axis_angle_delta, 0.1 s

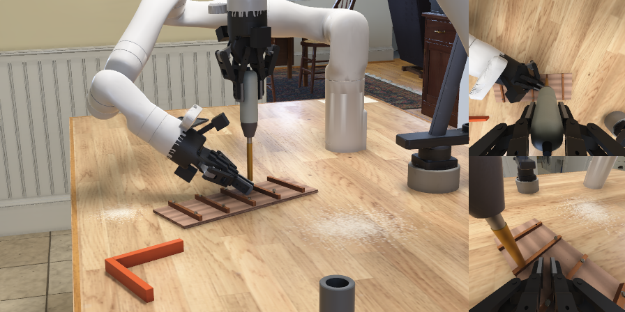R 385 -48 31, -77 28 -57, 34 94 0, 10. L 357 -75 211, 0 -1 -100, -94 -35 0, 36. Camera 678 1230 450, -21 -94 -27, -97 22 -3

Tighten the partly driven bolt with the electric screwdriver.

right position: -0.1 -0.1 -0.5; rotation: -0.77 -0.61 -0.18 0.3
left position: 0.0 0.0 1.1; rotation: 0.87 -0.36 -0.34 0.3; gripper: 2.6
